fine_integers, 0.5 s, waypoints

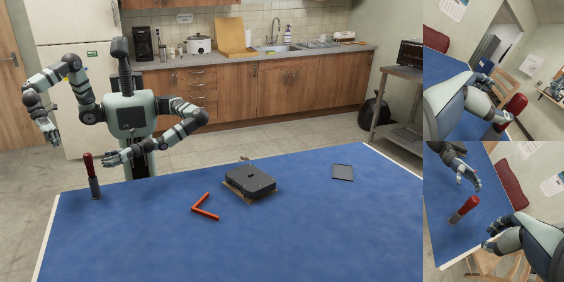R 417 -328 1039, 1 0 -100, 86 50 1, 18, tips 13 24 105, 20 55 105, 5 54 106, -8 34 56. L 476 -126 966, -10 -99 -6, -99 10 -9, 70, tips 13 2 104, 18 -81 105, 3 -81 105, -11 -81 102. Base. Camera 1741 37 1615, -87 22 -44, 26 97 -3
41669,-32800,103882,15623,27228,92,1825,1269,2373,10455,2023,5479,10516,539,5436,10572,-842,3374,5561,47587,-12644,96625,11301,-13593,11755,6987,1308,166,10428,1760,-8072,10517,335,-8091,10549,-1058,-8106,10204,0,0,0

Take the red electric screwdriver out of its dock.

41671,-32859,103861,15624,27230,104,1822,1278,2346,10463,2051,5491,10537,537,5509,10552,-874,3374,5590,46616,-14946,95804,10602,-11535,13376,6998,1302,200,10427,1765,-8126,10515,332,-8073,10549,-1061,-8089,10205,7,15,1
